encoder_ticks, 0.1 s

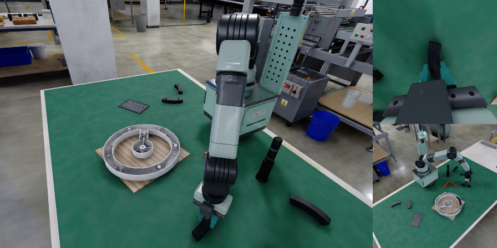R joints -38 64 8 85 -13 32 25, 400 344 31, 0 0 -100, 47 -88 0, 28. Camera 659 572 616, -45 -68 -58, -85 52 6
1615,2774,2135,3011,1900,2416,2328,28

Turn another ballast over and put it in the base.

1616,2769,2136,3014,1900,2420,2327,0
